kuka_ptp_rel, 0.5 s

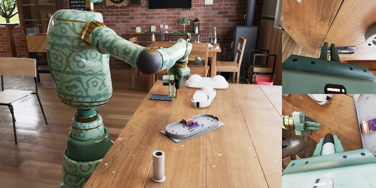R joints 67 63 -65 113 112 -79 62, 462 -221 201, 15 46 -88, 13 -89 -44, 30. L joints 67 5 -77 55 120 -77 125, 495 -82 79, -24 -61 -76, 92 -39 2, 10. Torso joints 330. Base. Camera -52 -1305 542, 26 91 -32, 96 -29 -2

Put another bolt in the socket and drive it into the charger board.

R: PTP_REL {A1 8.61, A2 -2.93, A3 -3.30, A4 -9.71, A5 8.04, A6 -21.33, A7 -7.26}
R: GRIP(0.0)
L: PTP_REL {A1 2.89, A2 0.44, A3 -0.99, A4 -2.31, A5 -0.57, A6 -9.89, A7 -11.80}
